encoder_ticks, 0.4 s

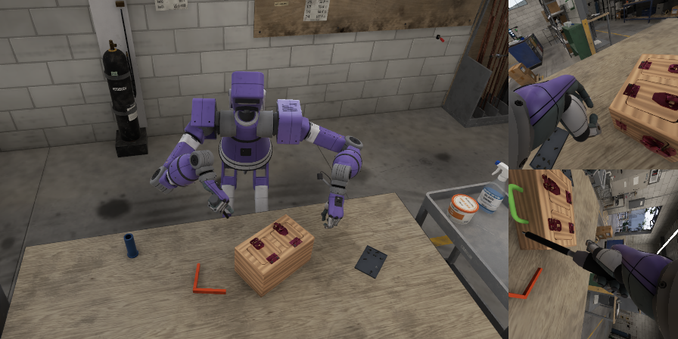R joints 83 32 -32 119 46 -91 -32, 565 -118 329, 63 -28 -73, 36 93 -5, 0, tips 65 96 78, 21 30 72, 6 27 61, -11 25 59. L joints 27 70 8 120 68 -66 37, 469 325 202, 3 -27 -96, -100 -7 -1, 7, tips 17 -31 106, 18 -62 107, 7 -43 74, -10 -40 66. Torso joints 417. Base. Camera 1537 -10 1386, -76 3 -64, 1 100 3
2992,2407,1689,3403,2567,1009,1685,0,65,96,78,21,30,72,6,27,61,-11,25,59,2350,2840,2135,3418,2817,1296,2468,7,17,-31,106,18,-62,107,7,-43,74,-10,-40,66,417,0,0,2048

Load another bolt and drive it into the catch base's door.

3018,2302,1586,3386,2490,1079,1639,0,65,95,80,21,30,67,5,31,59,-11,27,52,2239,2823,2315,3259,2921,1287,2252,6,17,-31,106,17,-62,107,7,-43,74,-10,-40,66,417,0,0,2048
